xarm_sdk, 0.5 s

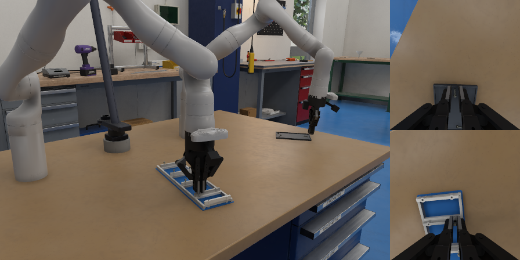R 520 -46 49, 0 1 -100, -34 -94 -1, 6. L 415 723 45, -6 -4 -100, 61 -80 0, 13. Camera 1093 -584 408, -71 65 -26, 67 74 1
right.set_servo_cartesian([520.5, -46.3, 48.7, -179.3, 0.2, -20.2])
right.set_gripper_position(59)
left.set_servo_cartesian([415.5, 723.1, 45.3, -179.8, 4.0, 37.3])
left.set_gripper_position(130)

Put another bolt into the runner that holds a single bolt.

right.set_servo_cartesian([518.0, -50.1, 46.6, -179.6, -0.2, -54.6])
right.set_gripper_position(1)
left.set_servo_cartesian([415.6, 723.0, 45.2, -179.8, 4.0, 37.3])
